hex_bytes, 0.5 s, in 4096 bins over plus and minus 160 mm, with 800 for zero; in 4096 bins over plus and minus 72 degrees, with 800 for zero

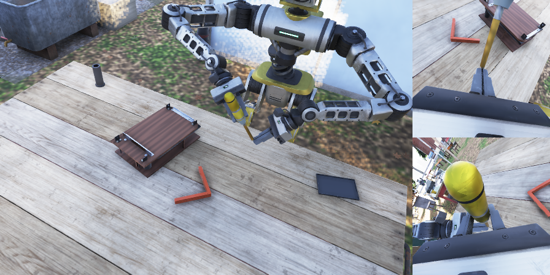R 150 662 787, 41 49 -77, -86 49 -14, 33. L 231 782 796, -74 68 -5, -7 0 100, 2. Base. Camera 921, 4 70 71, 100 -6 0

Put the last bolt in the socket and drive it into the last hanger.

800800800800800800C8E86E7FA7F1800800800FFF800800800
